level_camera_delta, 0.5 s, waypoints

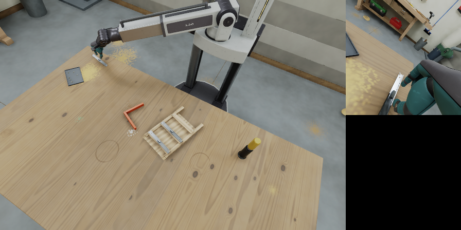R -453 897 1045, -3 100 2, -75 -3 66, 15, tips 15 24 122, 15 71 123, 6 36 87, -9 31 79, -18 32 70. Base. Camera 943, 6 84 54, 100 -7 0

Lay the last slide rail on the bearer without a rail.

R496526498500500500499t500500500i500500500m500500500r500500500l501500500 B500500500
